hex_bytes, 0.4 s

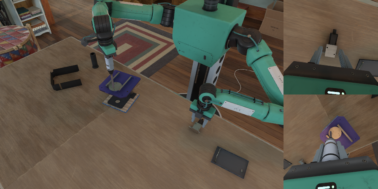R -168 581 797, 1 100 1, -48 0 88, 36. L 279 830 630, 0 100 0, 79 0 -61, 50. Base. Camera 883, -1 70 71, 100 2 0

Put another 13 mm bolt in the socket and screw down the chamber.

7ED7EA82E800800800C2B8008008008008008008C4800800800
